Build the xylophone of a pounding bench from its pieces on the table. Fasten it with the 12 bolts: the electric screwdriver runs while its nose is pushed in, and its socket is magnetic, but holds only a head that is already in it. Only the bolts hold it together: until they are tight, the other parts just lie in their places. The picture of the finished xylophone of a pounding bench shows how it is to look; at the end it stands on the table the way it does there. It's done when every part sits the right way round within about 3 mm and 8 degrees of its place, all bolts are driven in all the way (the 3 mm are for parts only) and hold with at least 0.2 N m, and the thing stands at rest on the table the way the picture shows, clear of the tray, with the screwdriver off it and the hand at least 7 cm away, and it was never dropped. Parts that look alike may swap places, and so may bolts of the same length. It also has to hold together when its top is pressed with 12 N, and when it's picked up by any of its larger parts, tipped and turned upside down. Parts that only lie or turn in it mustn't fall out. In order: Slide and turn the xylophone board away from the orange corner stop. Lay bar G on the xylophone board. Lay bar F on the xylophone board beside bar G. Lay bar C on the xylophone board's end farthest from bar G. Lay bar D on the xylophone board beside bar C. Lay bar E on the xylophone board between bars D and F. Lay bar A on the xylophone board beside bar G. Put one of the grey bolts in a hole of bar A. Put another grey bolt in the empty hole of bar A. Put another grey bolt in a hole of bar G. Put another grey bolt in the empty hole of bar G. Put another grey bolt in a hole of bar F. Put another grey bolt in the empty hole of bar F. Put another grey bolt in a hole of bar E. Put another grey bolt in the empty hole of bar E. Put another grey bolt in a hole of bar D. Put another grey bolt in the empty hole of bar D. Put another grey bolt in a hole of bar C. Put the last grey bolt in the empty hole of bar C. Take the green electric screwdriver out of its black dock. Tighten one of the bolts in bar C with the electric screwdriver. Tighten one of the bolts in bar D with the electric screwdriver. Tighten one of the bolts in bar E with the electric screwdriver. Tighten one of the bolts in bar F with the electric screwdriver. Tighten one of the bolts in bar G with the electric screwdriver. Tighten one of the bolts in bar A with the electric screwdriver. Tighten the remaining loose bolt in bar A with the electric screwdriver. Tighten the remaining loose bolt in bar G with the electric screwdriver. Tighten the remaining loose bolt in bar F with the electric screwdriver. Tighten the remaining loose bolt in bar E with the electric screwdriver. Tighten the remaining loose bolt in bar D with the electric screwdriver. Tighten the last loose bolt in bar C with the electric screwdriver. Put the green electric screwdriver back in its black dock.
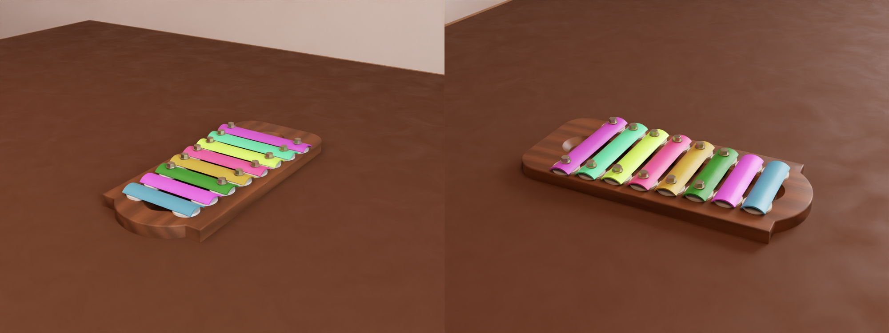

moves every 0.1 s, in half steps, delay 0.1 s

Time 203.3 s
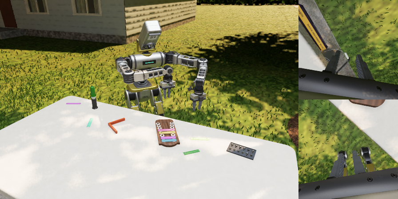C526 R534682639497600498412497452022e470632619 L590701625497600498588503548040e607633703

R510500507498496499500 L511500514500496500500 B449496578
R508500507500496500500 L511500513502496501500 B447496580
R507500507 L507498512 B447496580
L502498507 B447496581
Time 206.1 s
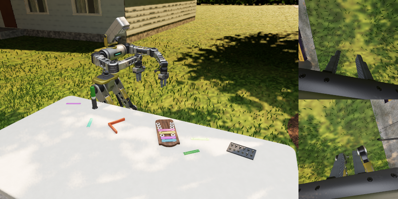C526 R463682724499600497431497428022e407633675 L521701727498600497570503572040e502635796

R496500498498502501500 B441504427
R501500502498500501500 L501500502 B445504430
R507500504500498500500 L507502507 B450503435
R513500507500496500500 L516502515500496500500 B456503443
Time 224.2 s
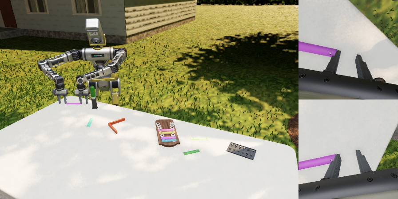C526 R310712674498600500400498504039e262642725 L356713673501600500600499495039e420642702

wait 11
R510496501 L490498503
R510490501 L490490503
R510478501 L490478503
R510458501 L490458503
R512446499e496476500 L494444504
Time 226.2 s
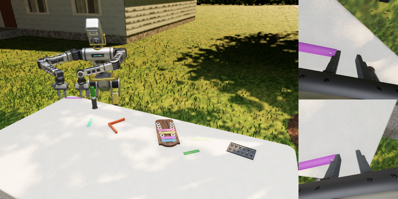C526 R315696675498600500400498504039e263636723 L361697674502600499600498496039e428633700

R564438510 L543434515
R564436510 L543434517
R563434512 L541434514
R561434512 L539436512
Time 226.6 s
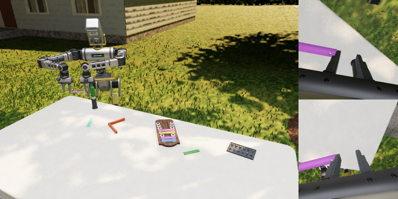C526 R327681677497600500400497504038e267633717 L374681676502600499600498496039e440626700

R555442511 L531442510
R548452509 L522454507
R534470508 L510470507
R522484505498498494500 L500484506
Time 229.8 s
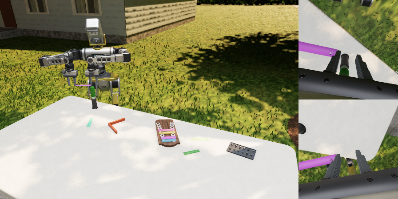C526 R339672678498600500400498499038e276628708 L386672679503600500600497501039e452620705

R553498489498486496500 L529500507499490506500 B491500550
R554500491499488494500 L529500508499490504500 B490499560
R549498496499490494500 L525498508499492504500 B488499567
R543498501501490496500 L517496508499494504500 B487499571
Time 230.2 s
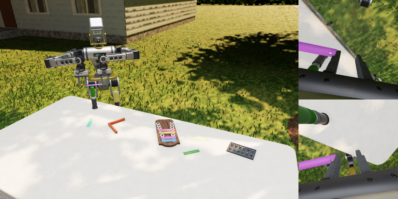C526 R367672676498600499403498474038e298628692 L411672689502600500597498526039e471620728

R534498503501492496500 L509498507499494504500 B487499572
R523498506 L499498502 B488499570
R511498504 L490498498 B489499565
R500498504501500494500 L481498493497504505500 B490500557
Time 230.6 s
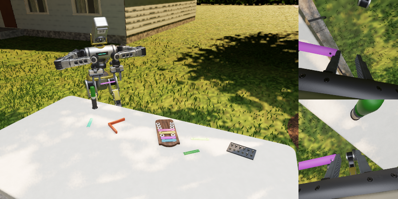C526 R392672683498600499413497451038e322628682 L432672705502600501587498548039e482620757

R489498503501504494500 L473498486498506504500 B492500547
R481498501500506496500 L465498480498508503500 B494500535
R473500497502508497500 L460498473498510503500 B496500522
R466498497503508495500 L455498470499512504500 B500500510
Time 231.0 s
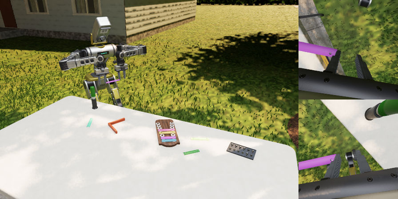C526 R397672686498600498416497446038e327628680 L436672712502600501584498554039e480620768

R470498498503508495500 L458498473498512503500 B507500509
L474500485497506505500 B518500520
R521500508502496497500 L498500499497498505500 B530501536
R545500513502490497500 L517500510496492505500 B541502549
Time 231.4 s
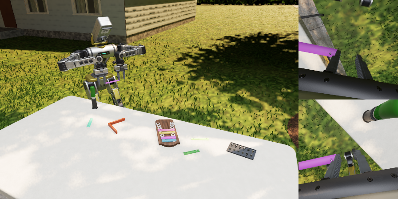C526 R409672680498600498419498441038e335628672 L446672708502600501581498558038e484620766

R550500517502488497500 L522500517496490505500 B549502559
R545498518503488497500 L517498517497490503500 B555503567
R536498520503490497500 L510498512497492503500 B558504571
R526498519503492497500 L505500509 B559504572
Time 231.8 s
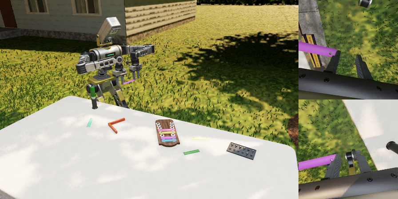C526 R448672675498600498436497424038e383628650 L478672711502600501565498576039e506620776

R517498517 L497498503495498504500 B557504570
R508498511504498495500 L492498493497500502500 B552503564
R499498506504502495500 L488498486497504502500 B546503556
R488498500504504495500 L484496477497506502500 B537502546
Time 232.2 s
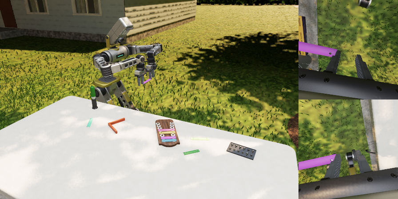C526 R487672675499600498452498412038e428628637 L509673716501600502548498588039e523621786

R483498494503506496500 L481496470497508502500 B527501533
R476496488503508496500 L477496460496510502500 B515500519
R469496482505510496500 L473496453496512502500 B506500504
R464498480505512496500 L470498450496514502500 B507500488
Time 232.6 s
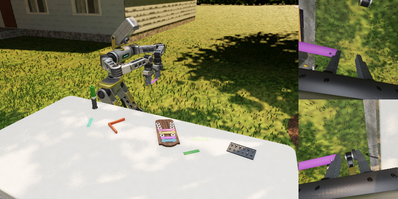C526 R494672672499600498452498412038e436628632 L516672712501600502548498588039e526620783

R462498476504512498500 L470498446495516503500 B516500471
R463500474504512498500 L470500443495516503500 B526499456
R463502477505512497500 L468500447496514502500 B534498444
R466500485505512497500 L465498455497514502500 B539498436
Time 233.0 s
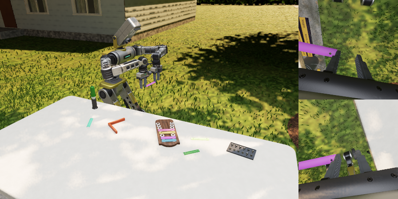C526 R482672652499600498434498425038e417629623 L512672687501600502567498574039e533621755

R474500493503508498500 L470498464497512502500 B541498433
R488498501503504498500 L477500477 B539497435
L484498490 B536497440
R512498508503498497500 L492498497495500504500 B530498449
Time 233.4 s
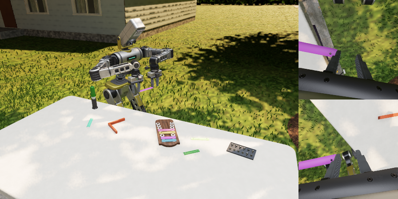C526 R470672632499600498417498444038e401629618 L508672658502600502583497556039e542620720

R528498512503494497500 L504498507496496504500 B522500462
R543496516501490496500 L514498517496492504500 B512500478
R552496520501486496500 L522496523494490503500
R551498518503486497500e548494494 L521498521496490502500
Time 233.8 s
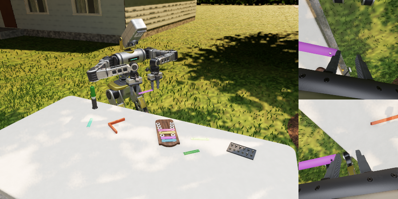C526 R472672626498600498416498445038e403629616 L511672652502600501584498554039e550621712

R542498516503490497500 L514498515497492503500 B500500500
R528500511 L503500505 B502500497
R515502508 B503500495
R507498507 L488498492 B504500495
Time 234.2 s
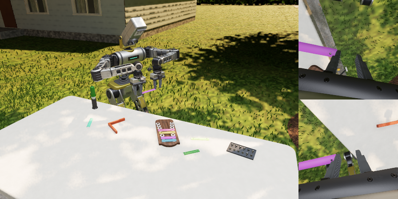C526 R476672627498600499418497443038e407628615 L514673654502600501582498557039e553619714

R505496507 B504500494
L488498492 B504500493
R506498505 L485498493 B505500492
R506498505 B506500491
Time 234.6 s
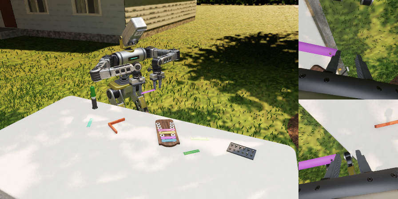C526 R474672625498600499417497444038e405628615 L513672651502600501583498555039e553619710

R506498505 L488498493 B506500490
R505498507502500494500 L488498493 B506500489
R505498507 L485496493 B506500489
L485498493498502503500 B507500488
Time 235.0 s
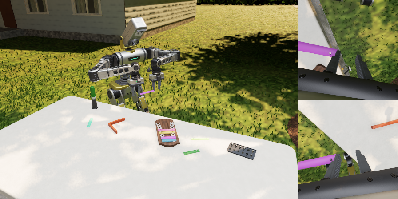C526 R472672622498600499415498448038e402628614 L511672646502600501585498552039e553619704

R506498505 B508500487
L488498493 B508500486
R506498505502500497500 L488498493496502505500 B508500486
L486498495 B509500485
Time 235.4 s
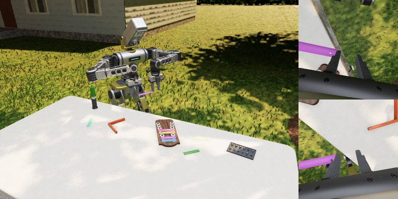C526 R469672618498600499412498452038e399628613 L510672641502600501588498548039e554619696

R508500506 L486498495 B510500485
R507500505 L487498494498502503500 B510500484
L487498494 B509500484
R506498506 L486498496 B509500483
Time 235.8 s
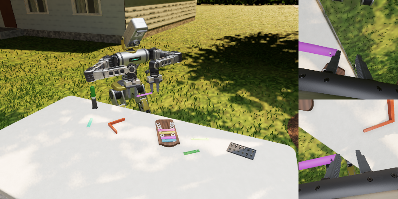C526 R466672614498600499410498456038e395628613 L507672634502600501590498543039e554619688

R507498507500500496500 B510499483
R508498505 B511499483
B511500483
B510500482
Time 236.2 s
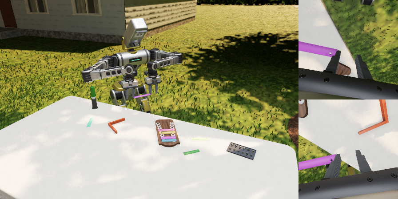C526 R461672609498600499408497462038e392628612 L504673627502600500592498538039e554619678

B510500482
L486498497 B510500482
B511500482
B511500483
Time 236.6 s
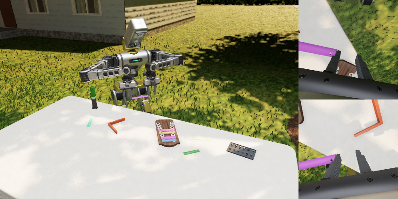C526 R457672605498600499406497467038e388628612 L501672621503600500594498533039e554619669

B510500483
B510500483
B510500483
L490498498 B510500483
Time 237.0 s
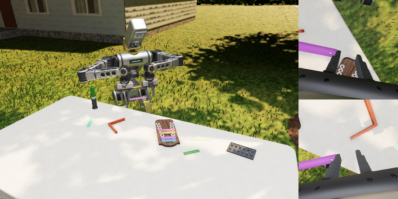C526 R453672601498600499404497472038e384628612 L498672615503600500596497528039e553619660

B509499484
B509499485
R512498503 L489498500 B509500485
R514498503 L492498499 B509500485
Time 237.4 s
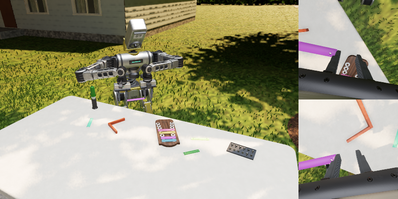C526 R450672598498600499403498477038e381628612 L495672609502600500597498523039e552619652

R516498504 B508500486
L489498500 B508500487
R514498503502496494500 L491498501 B507500488
B507500489
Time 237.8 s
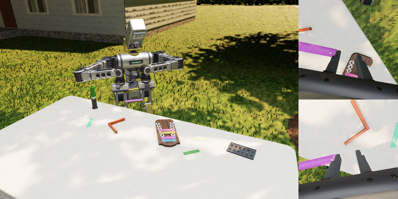C526 R447672595498600499402498480038e379628611 L492672605502600500598498519039e551619645

R514498503 B506500489
R514498502499498496500 L489498501498500506500 B506500490
L491498501 B505500491
R514498502 L492498500499500504500 B505500492
